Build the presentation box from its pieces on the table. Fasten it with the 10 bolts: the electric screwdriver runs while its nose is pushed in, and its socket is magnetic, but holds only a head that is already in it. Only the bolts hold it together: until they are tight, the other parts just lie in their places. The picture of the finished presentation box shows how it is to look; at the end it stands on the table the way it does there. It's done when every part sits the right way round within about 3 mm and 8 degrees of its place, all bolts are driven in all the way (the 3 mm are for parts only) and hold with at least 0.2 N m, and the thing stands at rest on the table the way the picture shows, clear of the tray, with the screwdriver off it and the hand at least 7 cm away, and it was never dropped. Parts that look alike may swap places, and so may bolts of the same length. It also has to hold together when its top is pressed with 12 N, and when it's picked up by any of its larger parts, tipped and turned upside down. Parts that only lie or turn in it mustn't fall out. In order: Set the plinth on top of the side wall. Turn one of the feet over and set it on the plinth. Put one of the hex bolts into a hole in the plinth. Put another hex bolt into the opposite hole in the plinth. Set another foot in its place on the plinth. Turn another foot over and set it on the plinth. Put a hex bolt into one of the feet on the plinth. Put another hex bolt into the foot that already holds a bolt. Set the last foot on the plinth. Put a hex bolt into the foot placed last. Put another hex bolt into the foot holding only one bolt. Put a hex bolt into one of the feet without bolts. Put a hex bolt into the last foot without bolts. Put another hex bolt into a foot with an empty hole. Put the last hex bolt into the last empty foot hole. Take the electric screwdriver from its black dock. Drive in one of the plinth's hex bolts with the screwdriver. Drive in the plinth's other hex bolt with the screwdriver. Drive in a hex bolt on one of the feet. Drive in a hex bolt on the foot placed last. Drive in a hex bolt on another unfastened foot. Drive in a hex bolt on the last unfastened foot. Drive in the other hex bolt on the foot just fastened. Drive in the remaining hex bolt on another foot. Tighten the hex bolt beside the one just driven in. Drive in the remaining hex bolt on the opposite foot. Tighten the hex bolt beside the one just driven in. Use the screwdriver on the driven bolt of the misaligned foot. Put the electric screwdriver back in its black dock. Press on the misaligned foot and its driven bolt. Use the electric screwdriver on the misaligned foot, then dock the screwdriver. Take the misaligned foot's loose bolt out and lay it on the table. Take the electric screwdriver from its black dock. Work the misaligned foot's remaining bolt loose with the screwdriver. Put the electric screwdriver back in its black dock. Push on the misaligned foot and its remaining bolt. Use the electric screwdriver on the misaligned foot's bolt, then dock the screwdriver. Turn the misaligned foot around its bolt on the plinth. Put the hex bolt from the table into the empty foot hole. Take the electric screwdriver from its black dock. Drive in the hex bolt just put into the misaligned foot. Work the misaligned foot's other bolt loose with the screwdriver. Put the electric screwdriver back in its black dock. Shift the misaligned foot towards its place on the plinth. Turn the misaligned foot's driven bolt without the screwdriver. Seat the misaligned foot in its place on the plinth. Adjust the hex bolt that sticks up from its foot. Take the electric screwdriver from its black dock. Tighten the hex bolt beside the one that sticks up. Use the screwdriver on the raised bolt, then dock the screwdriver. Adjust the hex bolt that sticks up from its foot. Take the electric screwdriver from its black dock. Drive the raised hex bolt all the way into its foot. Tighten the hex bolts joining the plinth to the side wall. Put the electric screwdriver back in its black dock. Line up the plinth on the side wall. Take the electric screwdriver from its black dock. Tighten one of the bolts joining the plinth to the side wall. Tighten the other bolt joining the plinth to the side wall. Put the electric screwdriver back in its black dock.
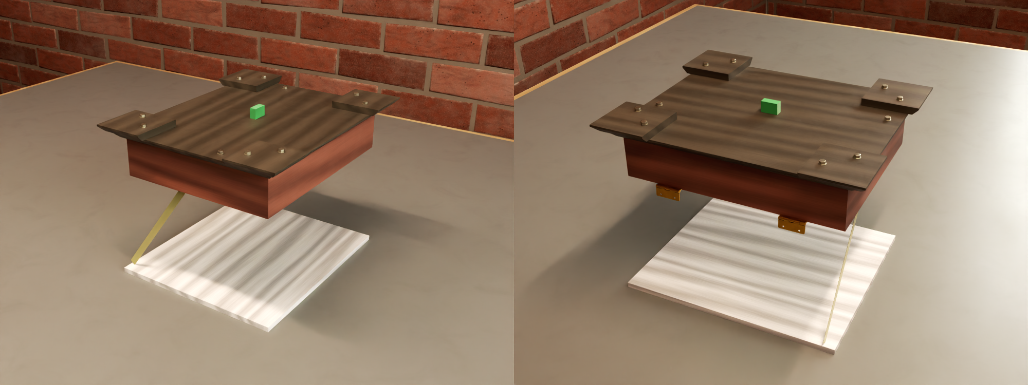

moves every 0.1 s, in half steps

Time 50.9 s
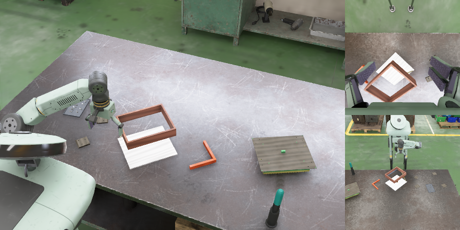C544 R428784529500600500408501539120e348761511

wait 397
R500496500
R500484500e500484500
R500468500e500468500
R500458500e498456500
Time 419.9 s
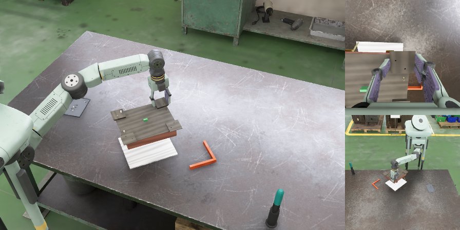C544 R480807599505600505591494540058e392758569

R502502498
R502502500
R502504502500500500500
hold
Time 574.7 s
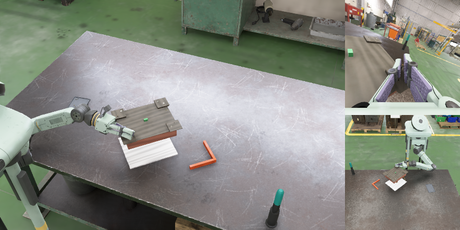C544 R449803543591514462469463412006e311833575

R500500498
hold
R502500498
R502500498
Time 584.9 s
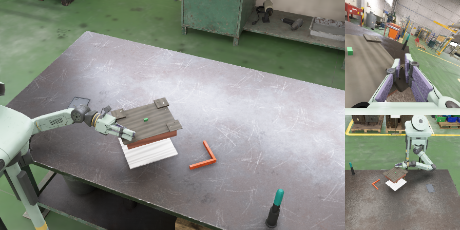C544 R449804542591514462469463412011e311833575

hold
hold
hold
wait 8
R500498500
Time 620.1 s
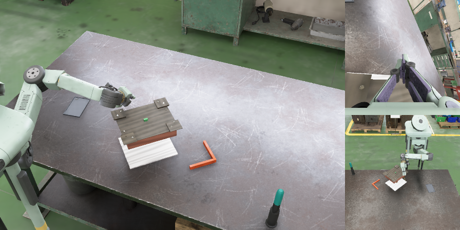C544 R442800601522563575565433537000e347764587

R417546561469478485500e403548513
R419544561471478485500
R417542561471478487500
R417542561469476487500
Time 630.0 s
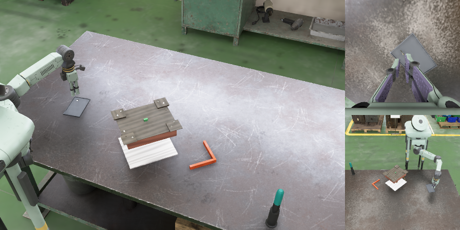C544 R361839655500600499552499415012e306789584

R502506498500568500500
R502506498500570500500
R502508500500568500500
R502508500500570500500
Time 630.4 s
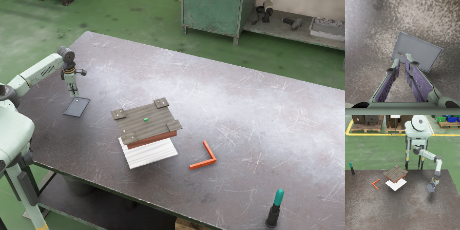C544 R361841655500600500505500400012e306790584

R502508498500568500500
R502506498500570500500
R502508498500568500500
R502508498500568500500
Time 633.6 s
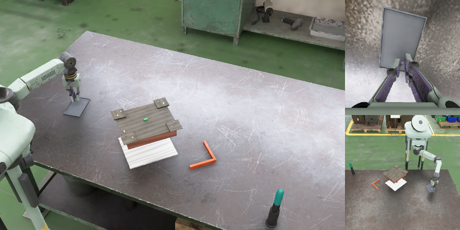C544 R361849653500600500400500504011e304793584

R500518500
R500516500
R500514500
R500512500
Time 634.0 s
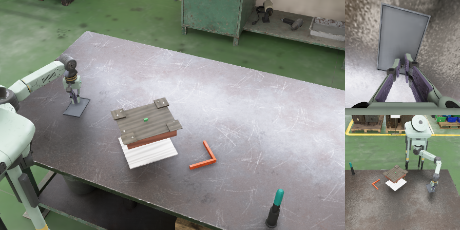C544 R361852653500600499400500503011e304795584

R500508500
R500504500
hold
hold
R500504500
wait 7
R500504500500500500495
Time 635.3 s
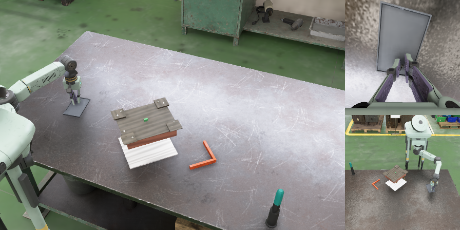C544 R361853653500600500400500503011e304795584

R500504500500500500495
R500504500500500500495
R500504500500500500493
R500498500
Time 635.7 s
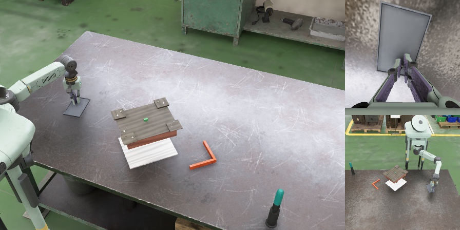C544 R361853653500600500400500503006e304795584

hold
hold
R500506500
hold
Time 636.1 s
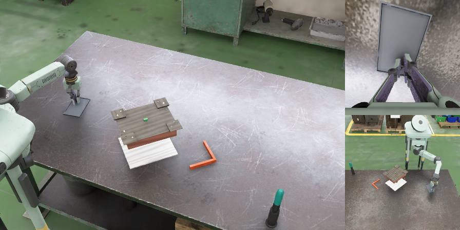C544 R361853653500600500400500503006e304795584

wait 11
R500502500
R500494500
R502484500500500498500
R507468493497496496500
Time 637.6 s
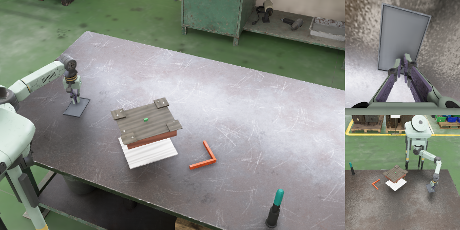C544 R362851653501600500400501503006e304795584

R513458480497492492500
R526450463494484487500
R540448447489478482500
R552448434486474478500
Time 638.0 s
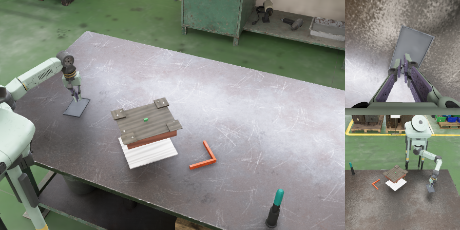C544 R368840644511599495401510490006e301792582

R557452427483470474500
R562454422481468473500
R561454420477468473500
R563454418475468474500
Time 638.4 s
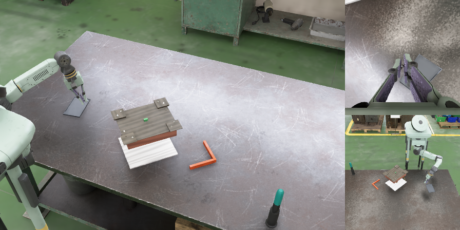C544 R380831629530595487409524466006e296794579

R561454420476468476500
R563452418473470474500
R561452420471472474500
R561452418470472477500
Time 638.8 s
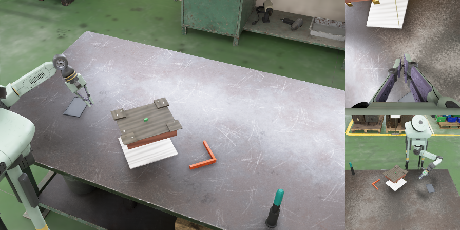C544 R392821612549585479424530443006e292798577

R559452421470472479500
R561450418468472477500
R561452420468474477500
R562452422466478477500
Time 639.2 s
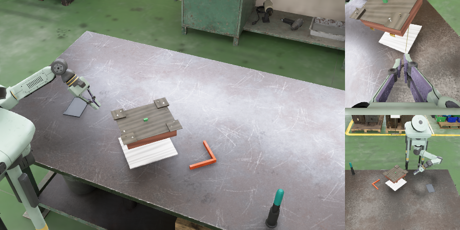C544 R404811595564572473440525424006e290802576

R560452423464478478500
R561450418462478478500
R559452419462480480500
R561458418462482480500
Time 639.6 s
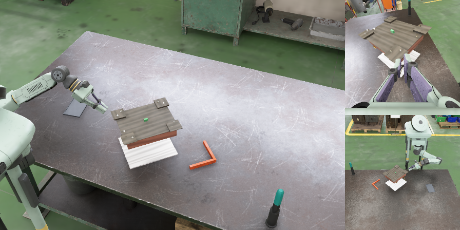C544 R416801579577554467455510411006e291806575

R563466420462484480500
R565474416460484480500
R565484416458486481500
R564492414458488481500
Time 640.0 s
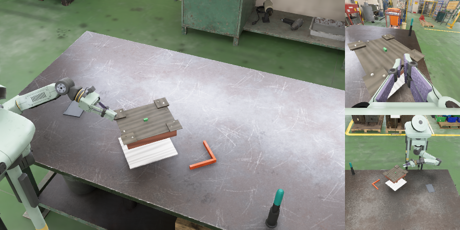C544 R429796562587534464465489407006e293810576

R563498416458490481500
R556506425465492484500
R544512440471494487500
R531516456478496492500
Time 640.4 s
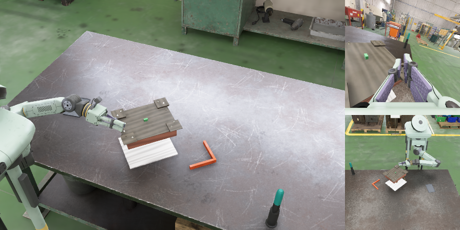C544 R440797547591517462468471410006e298814578

R520516474487498494500
R510514488
R504510497498500498500
hold
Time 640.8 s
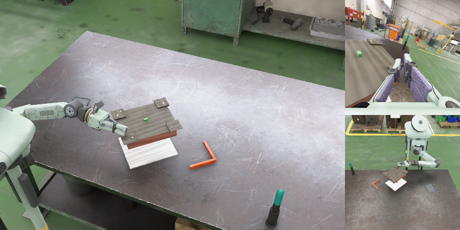C544 R442800545592513462468467411006e299816578

hold
R500502500
hold
R500500500
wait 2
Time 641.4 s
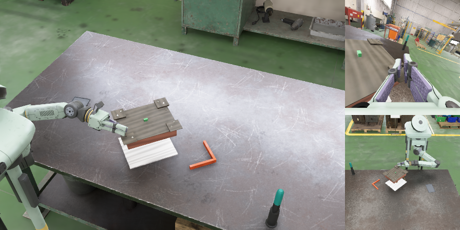C544 R442800545592513462468467411006e299817578

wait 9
R500502500
R500506500498500502500
R498508502494498503500
R498510502494498503500
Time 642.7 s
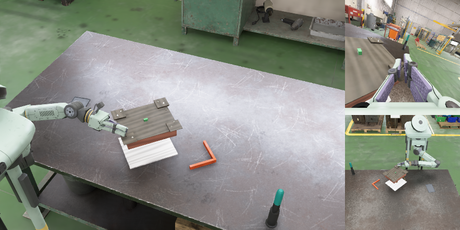C544 R441801545592514462469465412006e298816578

R500510502496500501500
R500508502498500500500
R500506502
R500506500
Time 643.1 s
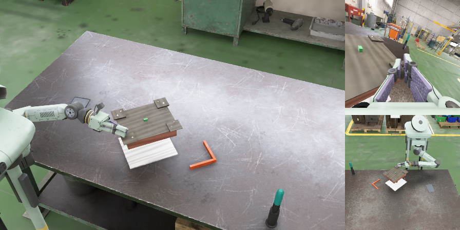C544 R441803546592514462469464412006e298818577

hold
R500504500
hold
hold
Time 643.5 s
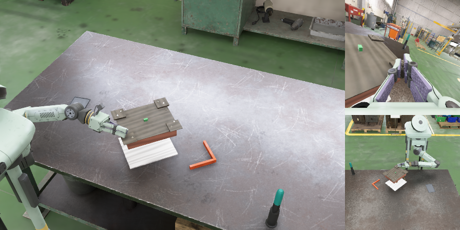C544 R441803546592514462469464412006e298818577

hold
hold
hold
hold
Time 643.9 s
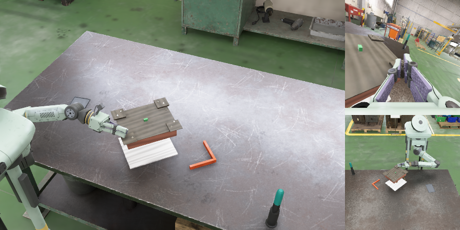C544 R441803546592514462469464412006e298818577

hold
hold
hold
hold
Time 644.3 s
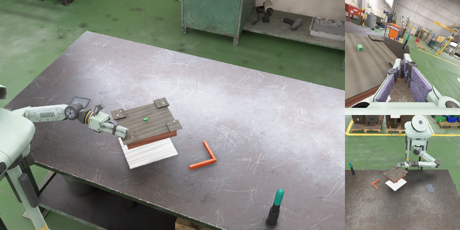C544 R441803546592514462469464412006e298818577

R500502500
hold
R500502500
hold
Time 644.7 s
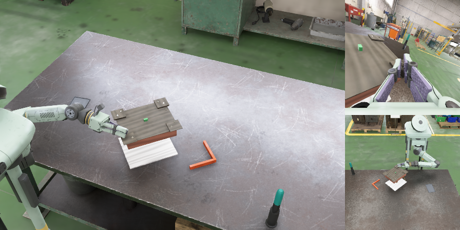C544 R441804546592514462469464412006e298818577

hold
hold
hold
hold
hold
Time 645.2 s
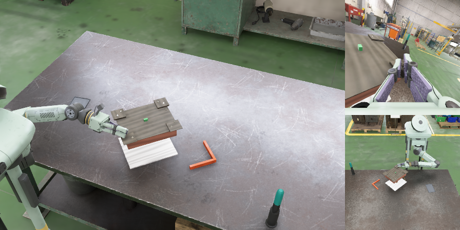C544 R441804546592514462469464412006e298818577

R500500500500500500515
R500500500500500500505
hold
hold
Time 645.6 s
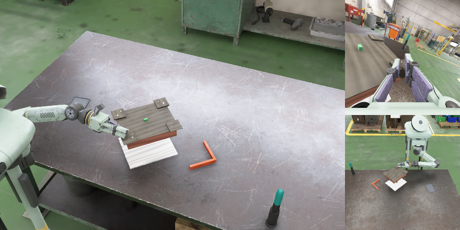C544 R441804546592514462469464412011e298818577

hold
hold
hold
hold
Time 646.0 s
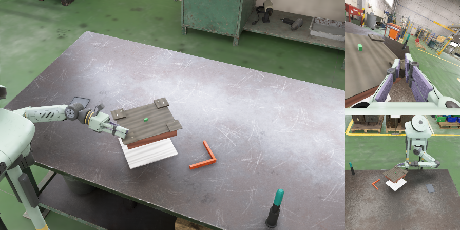C544 R441804546592514462469464412011e298818577

hold
hold
hold
hold
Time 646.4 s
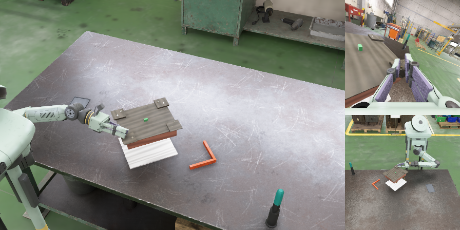C544 R441804546592514462469464412011e298818577

hold
hold
hold
hold
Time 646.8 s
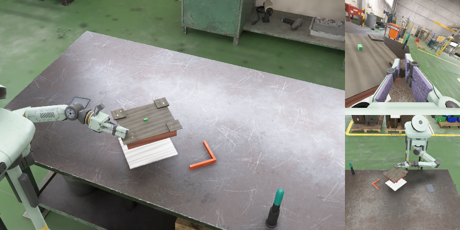C544 R441804546592514462469464412011e298818577

hold
hold
hold
hold
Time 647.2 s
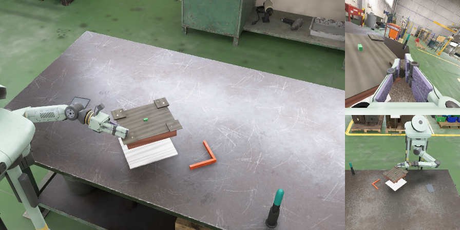C544 R441804546592514462469464412011e298818577

hold
hold
hold
hold
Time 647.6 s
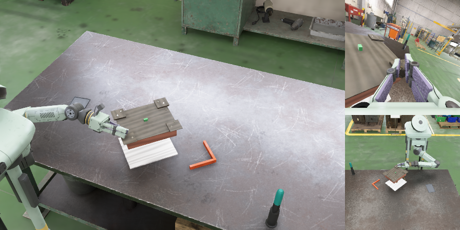C544 R441804546592514462469464412011e298818577

hold
hold
hold
hold
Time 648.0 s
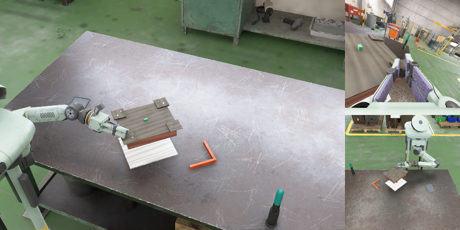C544 R441804546592514462469464412011e298818577

hold
hold
hold
hold
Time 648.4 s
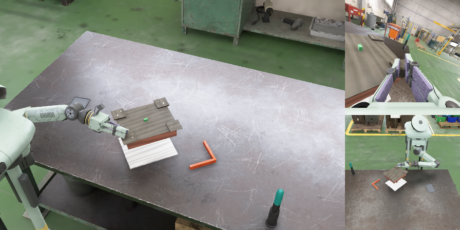C544 R441804546592514462469464412011e298818577

hold
hold
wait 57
R500494500
R500482500e500480500
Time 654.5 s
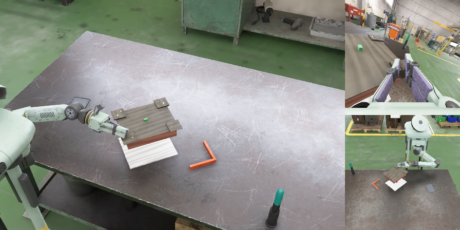C544 R441803546592514462469464412011e298818577

R500472500
R500472500e500470498
hold
R500496500
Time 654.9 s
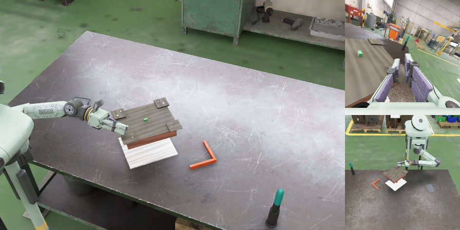C544 R441799546592514462469464412011e298813577

hold
hold
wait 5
R500494500
R500486500
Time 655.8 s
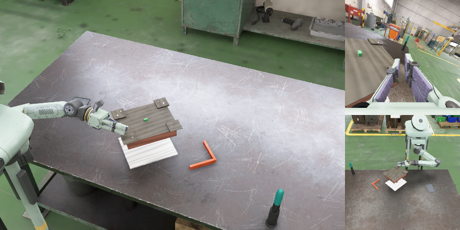C544 R441798546592514462469464412011e298813577

R500470500
R500456500
R500444500
R500442500
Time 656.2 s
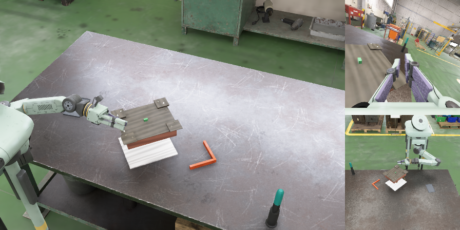C544 R441790546592514462469464412011e299807579

R500452500
R500466500
R500482500
R500492500
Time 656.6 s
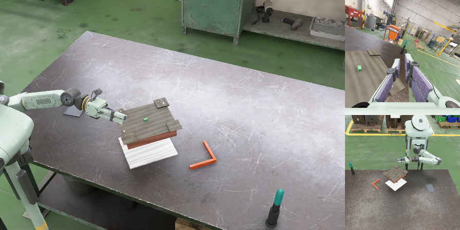C544 R441782546592514462469464412011e300801581

hold
hold
hold
hold
B500497500
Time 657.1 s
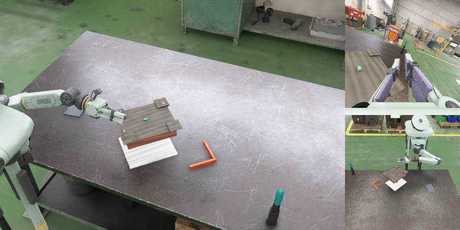C544 R441782546592514462469464412011e300802581

B500493500
B500488500
B500483500
B500480500
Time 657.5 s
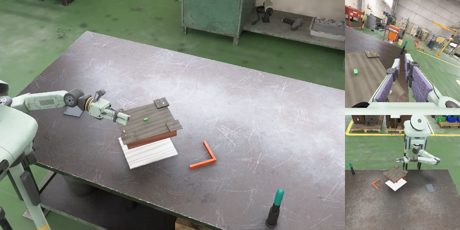C544 R446782544592514462469464412011e304802579

B500476500
B500473500
B500469501
B500466501
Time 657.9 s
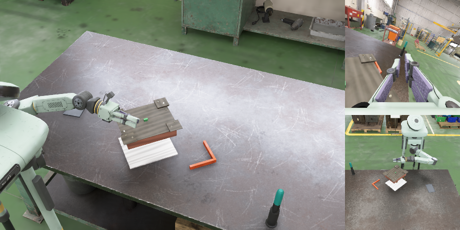C544 R457782539592514462469464412011e314802575

B500464500
B500461500
B500459500
B500456500
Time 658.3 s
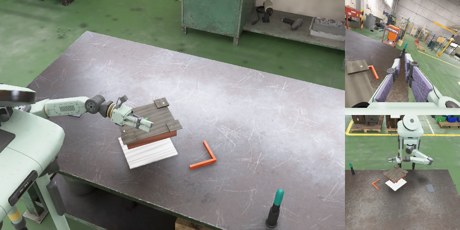C544 R472782533592514462469464412011e328802569

B500455500
B500453501
B500453501
B500454500
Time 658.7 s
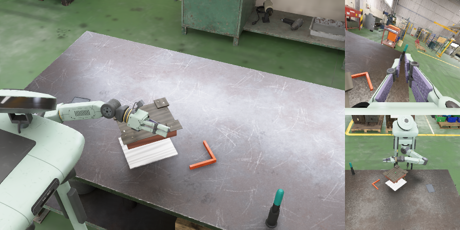C544 R489782526592514463469464412011e346802561

B501453500
B501453500
B500455500
B500456500
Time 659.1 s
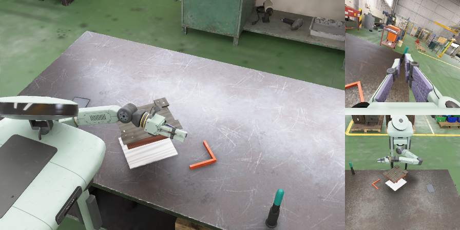C544 R507782519592514462469464412011e363802554

B500457501
B500459501
B500461500
B500465500
